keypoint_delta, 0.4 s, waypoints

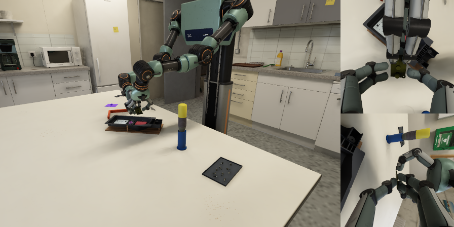R -172 303 914, 42 42 -80, 20 -91 -37, 0, tips 0 -8 145, 12 8 146, -12 8 147. L -161 319 887, -20 91 37, 88 0 48, 35, tips 0 27 129, 12 -25 131, -12 -25 131. Base. Camera 1221, 0 35 94, 100 0 0

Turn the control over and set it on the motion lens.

R500500500t500506497i500497499m500495498 L503487495495500498503500502t500499500i500499500m500499500 B500500500
